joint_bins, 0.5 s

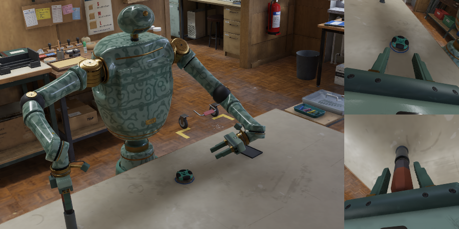R joints 79 77 -89 76 -115 88 78, 435 -570 902, 0 1 -100, 97 -26 0, 52. L joints 50 22 -44 49 150 -112 112, 484 111 863, -34 -88 -34, -93 36 -1, 50. Torso joints 339. Base. Camera 1682 -1003 1797, -73 54 -41, 61 79 -4

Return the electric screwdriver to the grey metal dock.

154 137 136 139 107 173 112 122 128 128 128 127 128 128 128 115 128 128 128 128
